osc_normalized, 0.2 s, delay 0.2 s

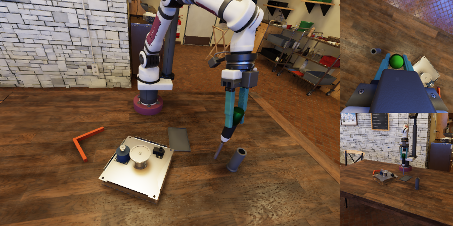R 477 194 1066, 34 10 -94, 31 -95 1, 35. Camera 755 -66 1329, -75 20 -62, 17 98 11

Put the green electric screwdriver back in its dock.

[-0.060, 0.255, 0.006, 0.001, -0.003, 0.103, 0.37]
